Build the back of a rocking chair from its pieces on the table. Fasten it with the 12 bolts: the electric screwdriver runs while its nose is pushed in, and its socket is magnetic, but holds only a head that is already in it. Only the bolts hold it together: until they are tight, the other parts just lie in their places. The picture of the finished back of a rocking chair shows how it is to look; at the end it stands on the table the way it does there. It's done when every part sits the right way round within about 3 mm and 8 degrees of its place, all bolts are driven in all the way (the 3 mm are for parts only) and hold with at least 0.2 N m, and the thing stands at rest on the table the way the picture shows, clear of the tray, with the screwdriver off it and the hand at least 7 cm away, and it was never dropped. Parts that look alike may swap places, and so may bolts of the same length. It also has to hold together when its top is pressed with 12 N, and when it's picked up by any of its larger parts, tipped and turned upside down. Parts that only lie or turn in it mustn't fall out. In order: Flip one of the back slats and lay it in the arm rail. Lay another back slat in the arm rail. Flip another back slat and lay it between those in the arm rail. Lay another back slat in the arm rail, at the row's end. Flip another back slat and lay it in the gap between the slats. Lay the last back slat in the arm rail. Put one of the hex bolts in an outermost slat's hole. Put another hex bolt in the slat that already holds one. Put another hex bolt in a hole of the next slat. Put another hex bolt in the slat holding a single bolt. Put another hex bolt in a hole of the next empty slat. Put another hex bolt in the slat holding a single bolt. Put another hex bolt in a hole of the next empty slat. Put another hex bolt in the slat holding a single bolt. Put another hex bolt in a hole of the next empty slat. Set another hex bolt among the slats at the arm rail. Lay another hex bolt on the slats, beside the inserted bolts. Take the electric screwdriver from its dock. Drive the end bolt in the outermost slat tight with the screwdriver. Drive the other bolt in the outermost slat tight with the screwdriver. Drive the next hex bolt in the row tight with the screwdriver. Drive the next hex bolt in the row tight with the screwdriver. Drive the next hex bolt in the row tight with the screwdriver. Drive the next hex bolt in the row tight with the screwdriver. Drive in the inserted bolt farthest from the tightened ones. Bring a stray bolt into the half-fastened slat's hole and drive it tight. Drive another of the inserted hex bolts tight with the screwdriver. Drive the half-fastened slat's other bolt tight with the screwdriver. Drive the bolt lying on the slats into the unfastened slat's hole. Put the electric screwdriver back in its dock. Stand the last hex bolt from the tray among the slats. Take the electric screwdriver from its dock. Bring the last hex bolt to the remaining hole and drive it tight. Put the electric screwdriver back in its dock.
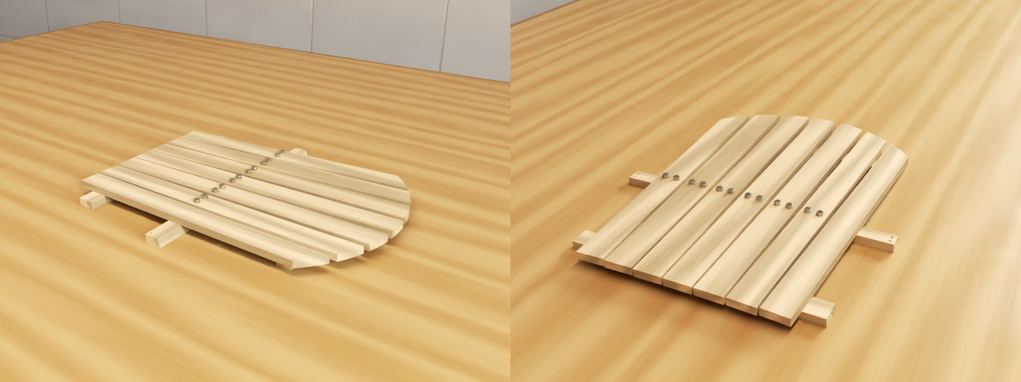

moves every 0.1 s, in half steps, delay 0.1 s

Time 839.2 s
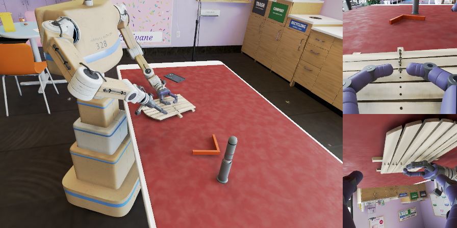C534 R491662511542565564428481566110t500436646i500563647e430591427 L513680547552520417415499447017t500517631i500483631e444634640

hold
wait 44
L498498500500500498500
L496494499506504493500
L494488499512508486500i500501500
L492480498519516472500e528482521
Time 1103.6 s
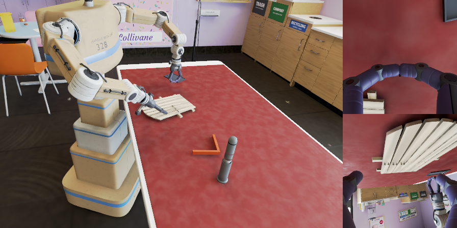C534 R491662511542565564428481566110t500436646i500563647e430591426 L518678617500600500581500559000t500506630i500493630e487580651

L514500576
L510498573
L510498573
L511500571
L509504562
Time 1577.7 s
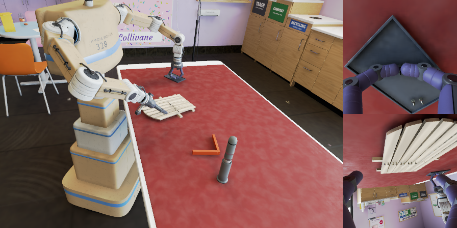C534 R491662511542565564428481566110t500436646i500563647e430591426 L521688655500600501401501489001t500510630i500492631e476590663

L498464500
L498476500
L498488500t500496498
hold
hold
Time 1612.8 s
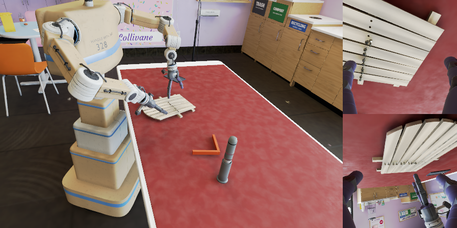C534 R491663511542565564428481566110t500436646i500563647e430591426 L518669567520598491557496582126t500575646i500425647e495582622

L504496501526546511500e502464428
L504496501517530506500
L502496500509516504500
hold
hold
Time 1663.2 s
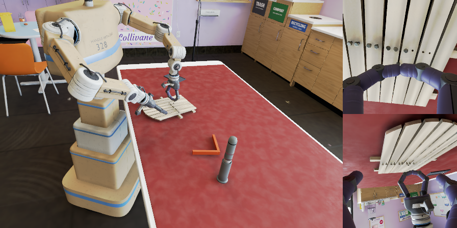C534 R491662511542565564428481566110t500436646i500563647e430591426 L513679556501600500434500575000t500507630i500494630e492588599

hold
hold
hold
hold
L497498503
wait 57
L499500504
L505512505
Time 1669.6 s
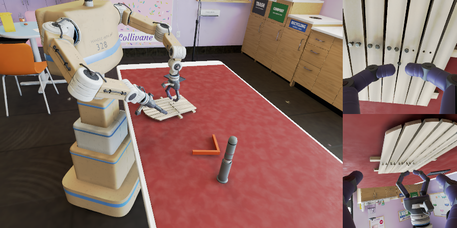C534 R491662511542565564428481566110t500436646i500563647e430591426 L513679556500600500436500576012t500515630i500486631e492588599

L510522509
L508522508
L502518507
L499514504
L498510501
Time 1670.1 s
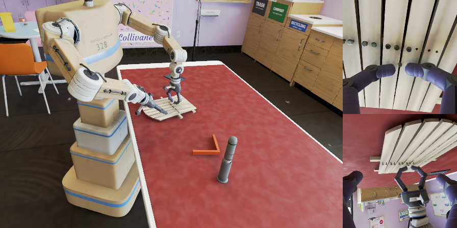C534 R491662511542565564428481566110t500436646i500563647e430591426 L515684557500600500436500576012t500515630i500486631e491590598

hold
hold
hold
L497498503
hold
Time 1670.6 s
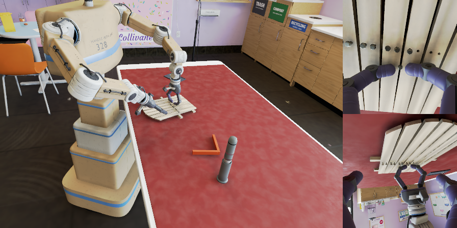C534 R491662511542565564428481566110t500436646i500563647e430591426 L515686557500600500436500577012t500515630i500486631e490591597

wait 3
Lt500499500
L497500503
hold
hold
L500498502t500501500
Li500499500
hold
hold
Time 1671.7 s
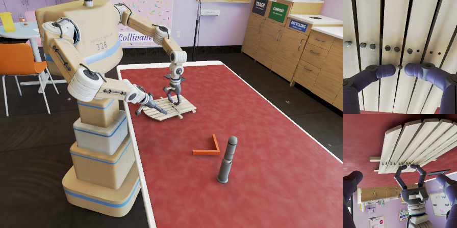C534 R491663511542565564428481566110t500436646i500563647e430591426 L515686557500600500436500576012t500515630i500486630e490591597

Li500499501
hold
Le496514501
hold
Lt500499500i500501500
Lt500497499i500504498
Lt500496498i500507497
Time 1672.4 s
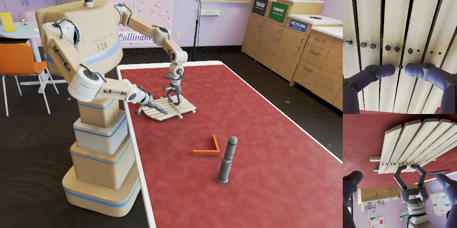C534 R491662511542565564428481566110t500436646i500563647e430591426 L515686557500600500436500577012t500515630i500486630e490593598

Lt500496498
L495498503t500498499i500503499
Lt500498500i500503500
L497498503t500498500i500503499
Lt500498500
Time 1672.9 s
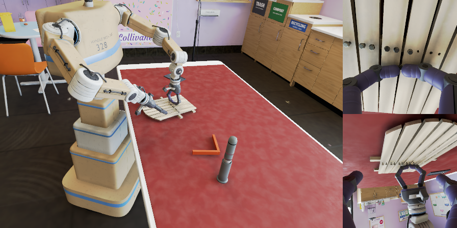C534 R491662511542565564428481566110t500436646i500563647e430591426 L515686557500600500436500577002t500510628i500492628e490593598

L498498501t500497500i500504499
Lt500498500i500503499
Li500504499
L497500503i500502499
Lt500498500i500503499
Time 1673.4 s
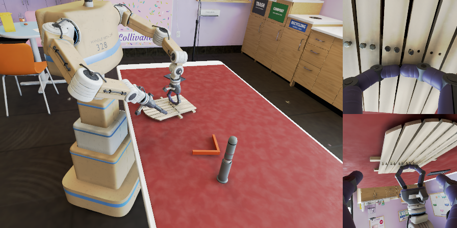C534 R491662511542565564428481566110t500436646i500563647e430591426 L515686557500600500436500576000t500508628i500493629e490593597

hold
Li500503499
Lt500498500i500504499
hold
Le490522498
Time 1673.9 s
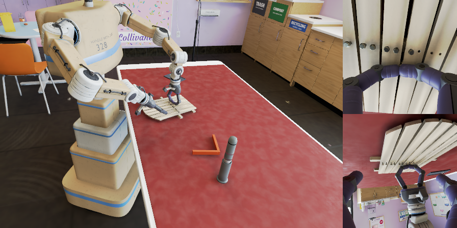C534 R491662511542565564428481566110t500436646i500563647e430591426 L515686557500600500436500576000t500506628i500494629e490593597

Li500505498
Lt500498499
L497496503
L498492501
L496490501
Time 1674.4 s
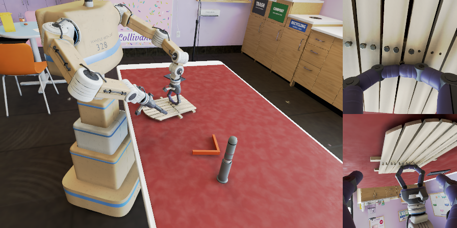C534 R491662511542565564428481566110t500436646i500563647e430591426 L515686557500600500436500576000t500506628i500494628e489596598

L497498503
Li500504498
hold
hold
Lt500498499
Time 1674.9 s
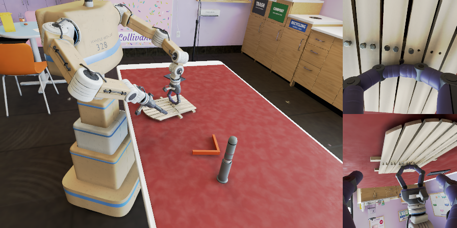C534 R491662511542565564428481566110t500436646i500563647e430591426 L515686558500600501436500576000t500506628i500496629e489596598

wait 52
L498496501
L498492501
L498488501
L497482503t500499500i500502499
L497474503t500504501i500496501
L497460503t500506502i500493502e511472505
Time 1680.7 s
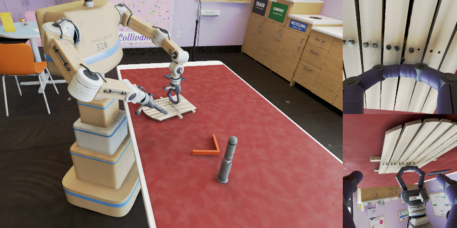C534 R491662511542565564428481566110t500436646i500563647e430591426 L515684557500600500436500576000t500506628i500495629e490595599

L497456503t500506501
L497472505
L495488503
hold
hold
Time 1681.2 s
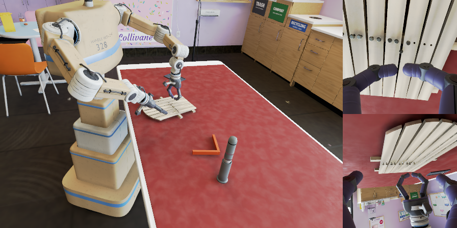C534 R491663511542565564428481566110t500436646i500563647e430591426 L515677558500600500436500576007t500512630i500489631e492591601

hold
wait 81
L498498514500496500500e504490507
L497498530500490500500
L496498555500482500500e513486553
L497498578500476500500e514480574
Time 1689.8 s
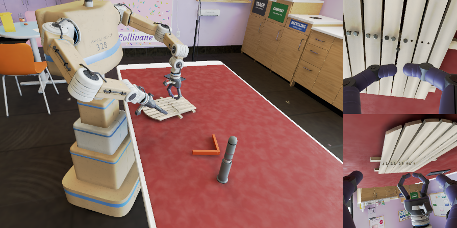C534 R491663511542565564428481566110t500436646i500563647e430591426 L515677559500600501434500575007t500512630i500489631e493590603

L495500600500470500500e510472589
L493502616500464500500
L490504619500462502500e490492605
L491504624500460502500
L493502618500462500500
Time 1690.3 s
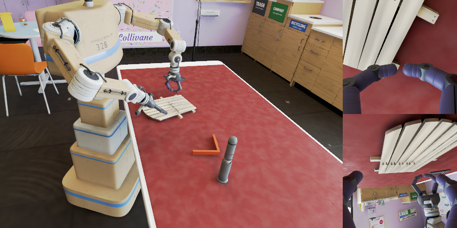C534 R491662511542565564428481566110t500436646i500563647e430591426 L514678586501600501415500552007t500512630i500489631e494585629

L492502613500462500500
L492500613500462500500
L494500620500462500500
L497500619500462500500
L494504622500462502500
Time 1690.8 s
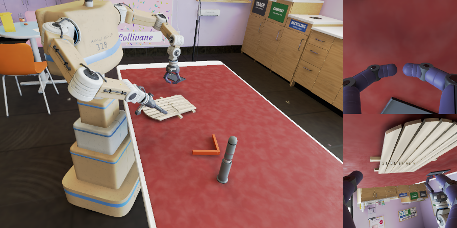C534 R491662511542565564428481566110t500436646i500563647e430591426 L512679617501600500402501519007t500512630i500489631e484584654

L491504617500462500500
L491502617500460500500
L494500614500462500500
L495498618502462500500
L498498605502466499500
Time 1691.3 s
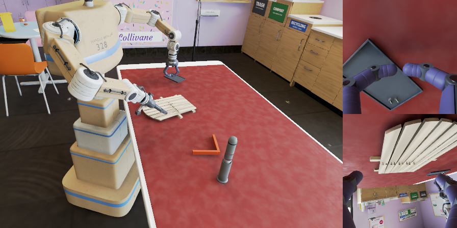C534 R491662511542565564428481566110t500436646i500563647e430591426 L511681649500600500401500483007t500512630i500489631e471582670

L496498588500472498500
L496498565500478498500
L497496543500486500500
L497496520502492500500
hold
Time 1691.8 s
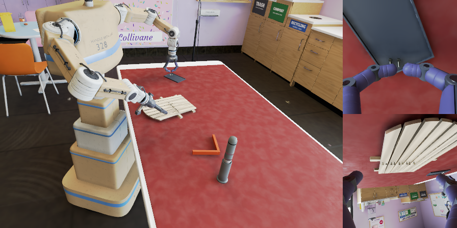C534 R491662511542565564428481566110t500436646i500563647e430591426 L510681671500600500408500460007t500512630i500489631e466581675

hold
hold
L498498500
hold
hold
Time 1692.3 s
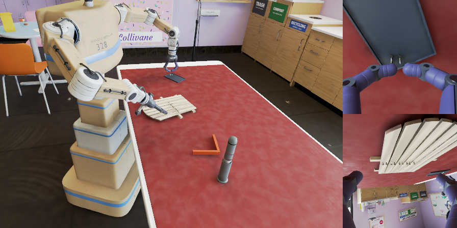C534 R491662511542565564428481566110t500436646i500563647e430591426 L510681671500600500409500459007t500512630i500489631e466581675

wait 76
L496504501
L492518506
L492524506
L493522504
L496516501
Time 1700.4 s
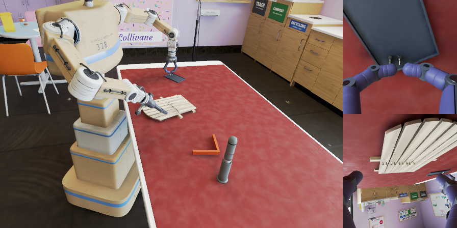C534 R491662511542565564428481566110t500436646i500563647e430591426 L510685673500600501409500459007t500512630i500489631e466583674

L498512501
L498506500
hold
hold
L498498500t500500501
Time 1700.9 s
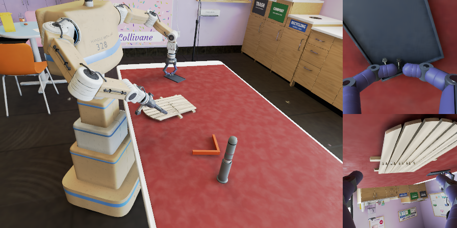C534 R491662511542565564428481566110t500436646i500563647e430591426 L509688673500600500409500459007t500512629i500489631e467585673

hold
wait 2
Lt500501501
Lt500496501i500505500
hold
Li500505500
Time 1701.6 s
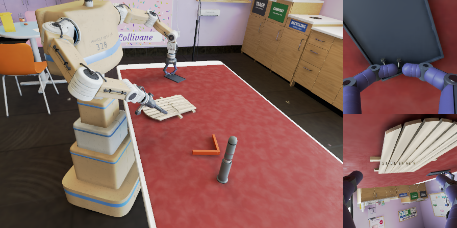C534 R491662511542565564428481566110t500436646i500563647e430591426 L509688673500600500409500459003t500510630i500490631e467585673

Lt500496500i500504500
Lt500499499i500503499
Lt500497498i500506497
Li500506496
hold
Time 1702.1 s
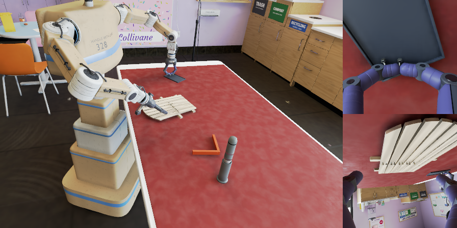C534 R491662511542565564428481566110t500436646i500563647e430591426 L509688673500600501409500459000t500508630i500494631e467585673

hold
Lt500496498
hold
Lt500496497i500506496
L497486497i500507496
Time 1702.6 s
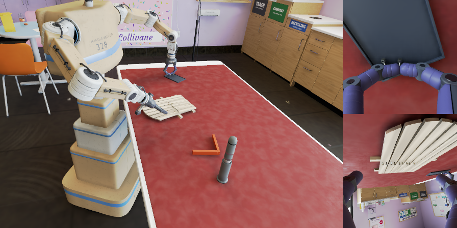C534 R491662511542565564428481566110t500436646i500563647e430591426 L509688673500600500409500459000t500508630i500494631e467585673

L497476497e501484504
L498478500
L498488500t500495497
hold
hold
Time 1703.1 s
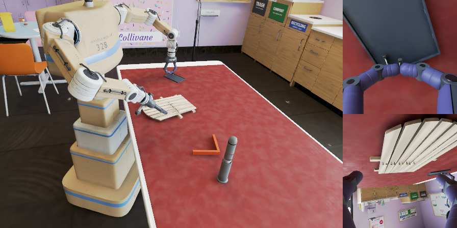C534 R491662511542565564428481566110t500436646i500563647e430592426 L509685673500600501409500459000t500508630i500494631e466582674

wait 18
L497496495
L496494476
L495494462
L497506470
L497516489498500500500
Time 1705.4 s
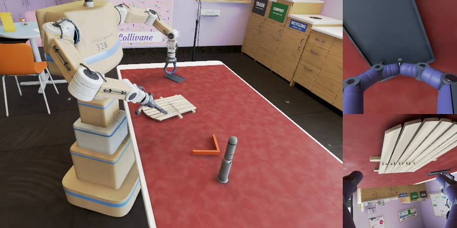C534 R491662511542565564428481566110t500436646i500563647e430592426 L509685669500600501409500459000t500508630i500494631e466582674

L497512497
L498502500
hold
hold
hold
hold
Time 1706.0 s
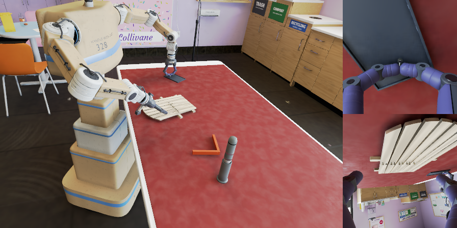C534 R491662511542565564428481566110t500436646i500563647e430592426 L509688667500600500409500459000t500507630i500494631e467584673

Lt500496497i500506496
Lt500498499i500503499
Lt500501500i500499500
Lt500503500i500496500
Lt500506500i500493500
hold
Li500496500
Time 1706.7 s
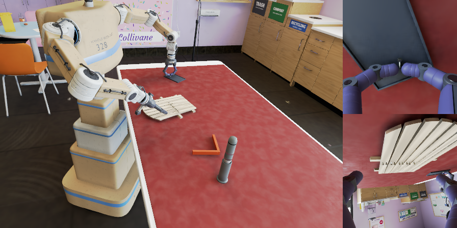C534 R491662511542565564428481566110t500436646i500563647e430592426 L509688668500600500409500459006t500512630i500489631e467584673

hold
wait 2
L496494499
L498472500
L498448500
L498452500
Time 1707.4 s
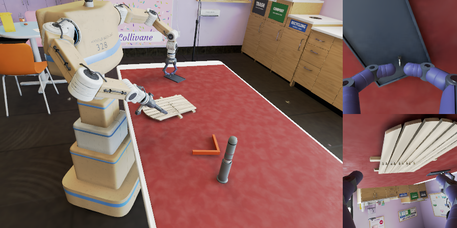C534 R491662511542565564428481566110t500436646i500563647e430592426 L509684668500600500409500459010t500513630i500487631e466583674

hold
hold
hold
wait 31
Lt500499500i500502500
L500496492
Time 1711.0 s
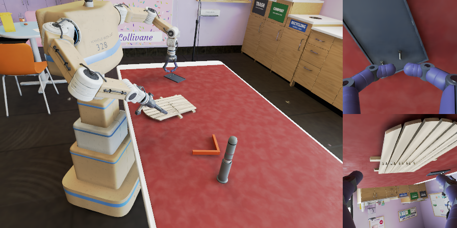C534 R491662511542565564428481566110t500436646i500563647e430592426 L509680668500600500409500459010t500513630i500487631e465580675

L502498482502502500500
L502498482t500499500
L501496490
hold
L498496500
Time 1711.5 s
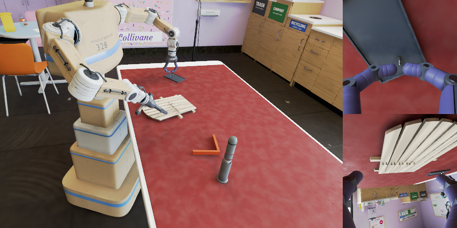C534 R491662511542565564428481566110t500436646i500563647e430592426 L510681665500600500408500460007t500512630i500489631e466581674

hold
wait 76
L496502499
L496516499
L496526499
L499526498
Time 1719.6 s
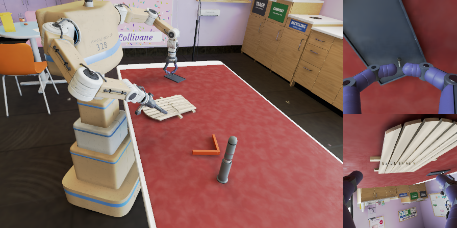C534 R491662511542565564428481566110t500436646i500563647e430592426 L510683665500600500408500460007t500512630i500489631e467581674

L499518498
L499514498
L496510499
hold
hold
